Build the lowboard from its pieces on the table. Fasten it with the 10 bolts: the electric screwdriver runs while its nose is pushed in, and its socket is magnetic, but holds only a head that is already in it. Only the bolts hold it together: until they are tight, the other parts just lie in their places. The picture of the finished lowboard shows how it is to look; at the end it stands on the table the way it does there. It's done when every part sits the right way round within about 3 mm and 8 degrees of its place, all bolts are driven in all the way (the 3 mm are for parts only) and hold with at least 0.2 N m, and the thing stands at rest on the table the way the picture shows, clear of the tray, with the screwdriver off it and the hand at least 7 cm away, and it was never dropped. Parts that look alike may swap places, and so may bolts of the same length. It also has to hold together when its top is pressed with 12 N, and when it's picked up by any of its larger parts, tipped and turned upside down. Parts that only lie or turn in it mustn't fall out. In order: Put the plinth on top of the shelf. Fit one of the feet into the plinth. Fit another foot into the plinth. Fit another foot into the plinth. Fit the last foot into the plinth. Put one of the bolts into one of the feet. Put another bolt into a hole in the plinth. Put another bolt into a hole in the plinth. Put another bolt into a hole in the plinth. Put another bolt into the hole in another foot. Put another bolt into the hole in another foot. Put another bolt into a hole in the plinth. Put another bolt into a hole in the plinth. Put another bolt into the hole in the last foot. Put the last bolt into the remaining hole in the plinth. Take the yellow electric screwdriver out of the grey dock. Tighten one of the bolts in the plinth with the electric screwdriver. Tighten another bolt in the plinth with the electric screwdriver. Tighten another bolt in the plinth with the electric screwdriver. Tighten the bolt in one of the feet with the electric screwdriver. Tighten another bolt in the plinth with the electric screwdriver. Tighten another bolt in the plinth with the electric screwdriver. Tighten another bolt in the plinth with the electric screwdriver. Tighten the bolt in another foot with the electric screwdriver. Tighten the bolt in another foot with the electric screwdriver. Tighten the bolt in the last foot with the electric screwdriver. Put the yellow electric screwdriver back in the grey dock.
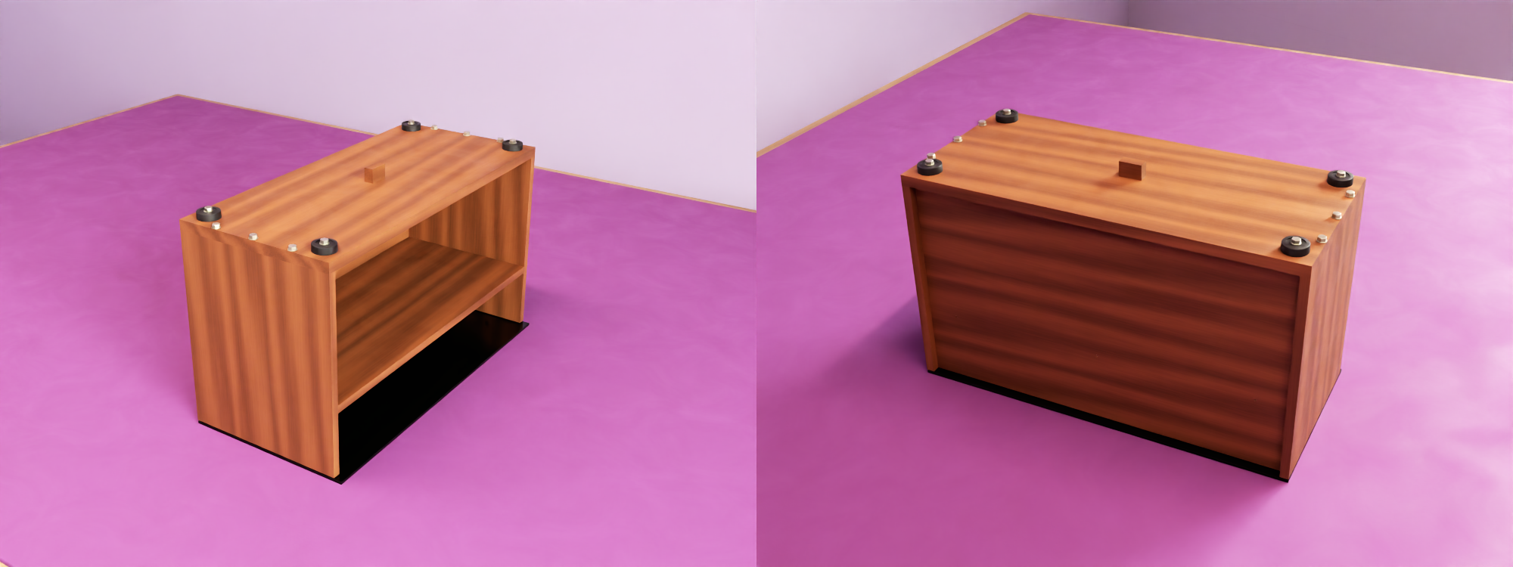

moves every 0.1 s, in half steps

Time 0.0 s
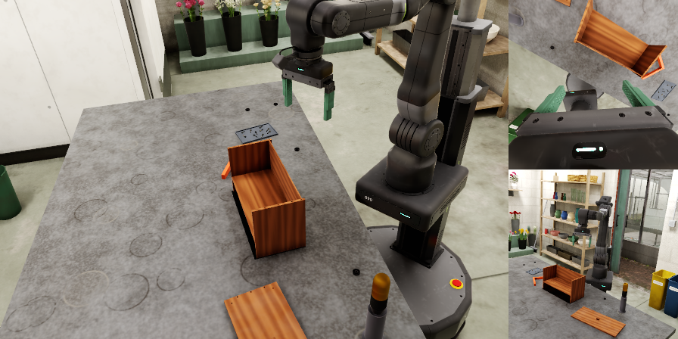C537 R523624480499600500428499569110e606563522

hold
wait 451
R500498497500498500460
R497496487498496501460
R493494472497490503460
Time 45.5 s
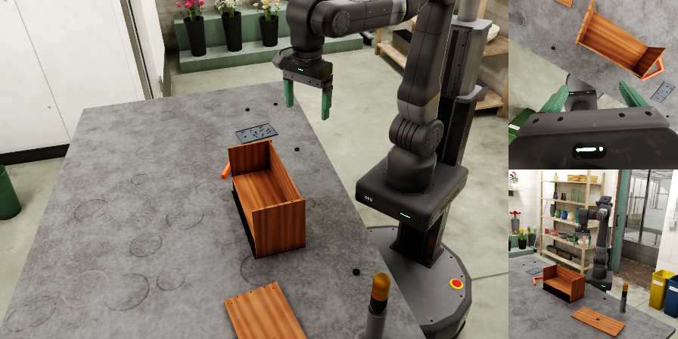C537 R523623478498600499426500567087e605563522

R488492450497484505460
R482494430497478505460
R475500409497472505469
R472512399497468505500
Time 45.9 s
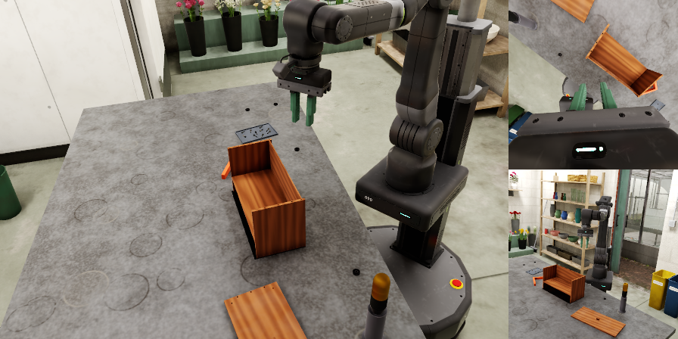C537 R518623462495600496415498553026e599563516

R474522398498468504500
R473528401497470503500
R472530405498472501500
R474532408498474501500
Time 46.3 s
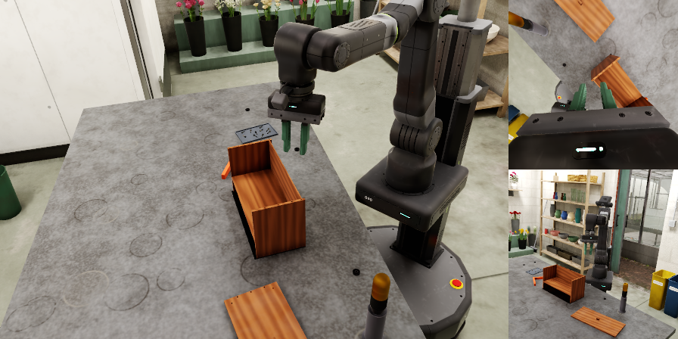C537 R512629441495600495406497533026e589567503

R480538408498474501500
R482546411498474501500
R482556414501476502500
R480562418501476502500
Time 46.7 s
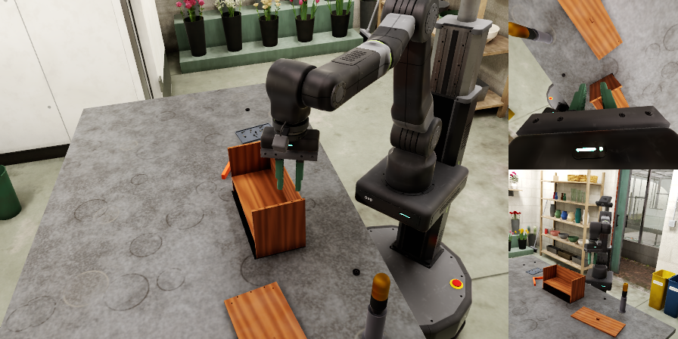C537 R508640422495600495401496516026e580573488

R484564423500476500500
R485566430500478500500
R481568433500478500500
R481572433502478499500
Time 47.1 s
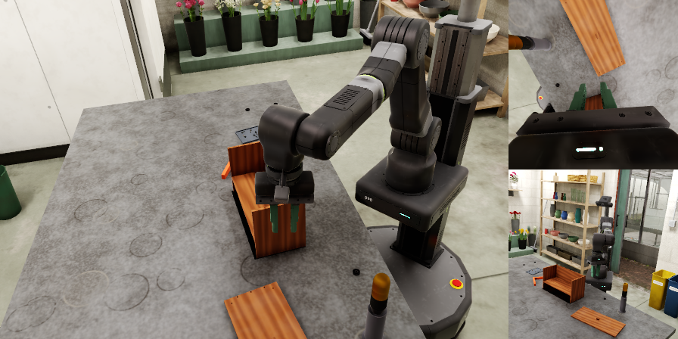C537 R504654406497600495400496498026e573582474

R484576433503480500500
R487578436501480502500
R488578440500480500500
R486580447502480499500
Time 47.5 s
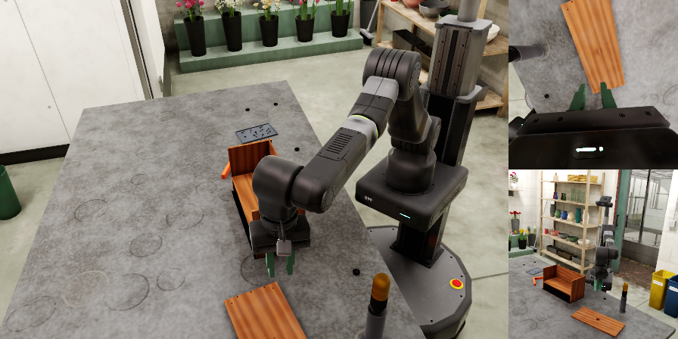C537 R501671392498600497401497483026e566593461

R483586454502480499500
R483590460502480499500
R482590465502482499500
R485588469502484499500
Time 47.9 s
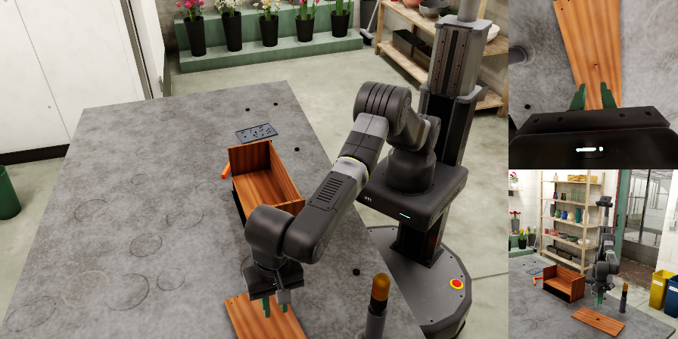C537 R497691384499600499405499470026e560608450

R491580476500486500500
R497566484500490500500
R502544493500494500500
R503526497
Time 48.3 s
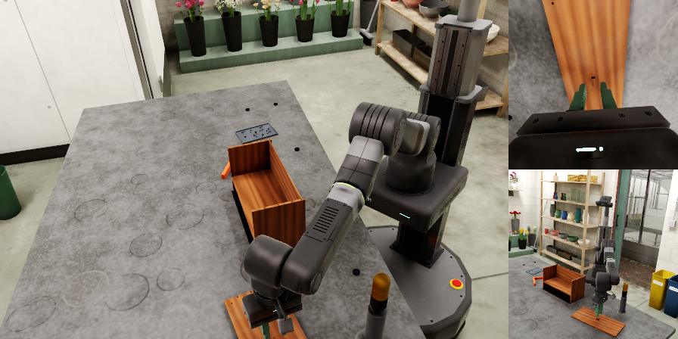C537 R496704380500600500407499463026e557617445

R503510500
hold
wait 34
R500502503
R501508502
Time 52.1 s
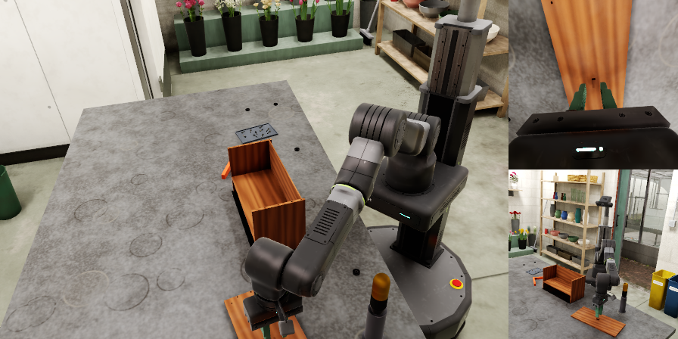C537 R496705380499600499407499463026e557617445

R500516500
R502520499
R502520499
R503518500
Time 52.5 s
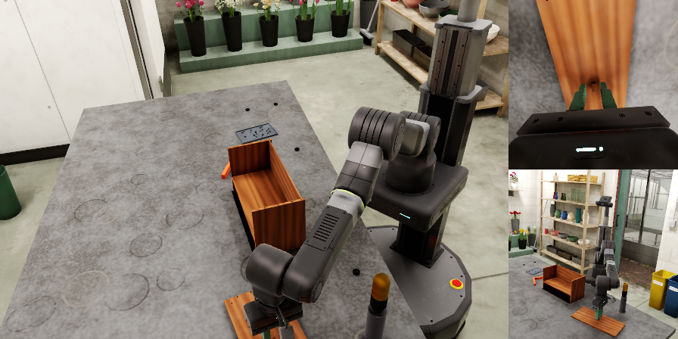C537 R496709380499600500407499463026e557619444

R501516502
R501512502
R500506500
hold
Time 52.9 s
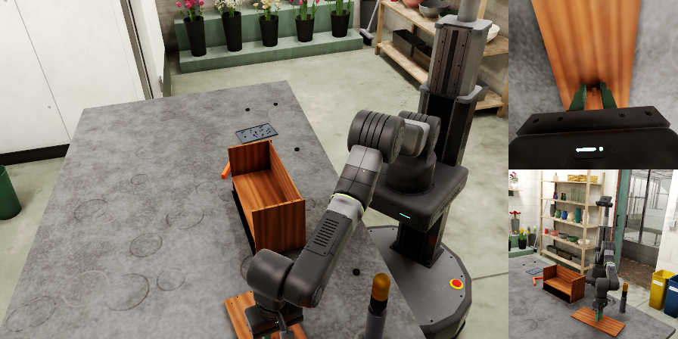C537 R497712380499600499407499463026e556621443

hold
R500500503500502500474
hold
hold
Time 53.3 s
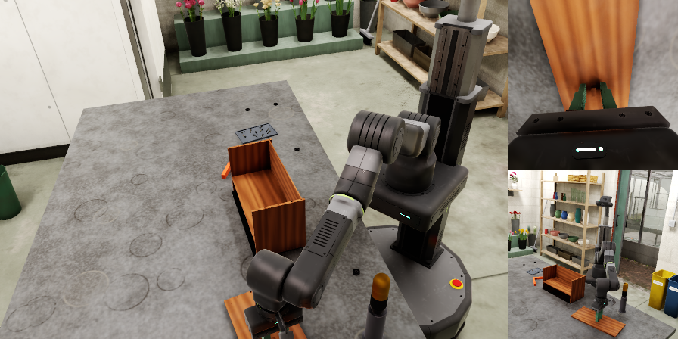C537 R497712380500600500407499464021e556621443

hold
R501500502
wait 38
R501498502
R501494502
R500486500
